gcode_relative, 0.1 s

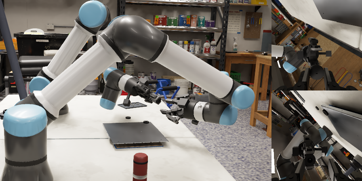R 566 -29 145, -63 77 -8, -51 -49 -71, 44. L 520 32 166, 63 -74 -24, 43 59 -69, 26. Camera 232 -1391 485, 14 97 -19, 99 -13 4

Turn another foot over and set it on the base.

T1 G91 G1 X1.6 Y-4.4 Z3.3 A2.8 B2.3 C-0.1 S44.0
T2 G91 G1 X-1.1 Y-3.0 Z0.7 A-0.7 B-0.4 C-0.1 S16.2
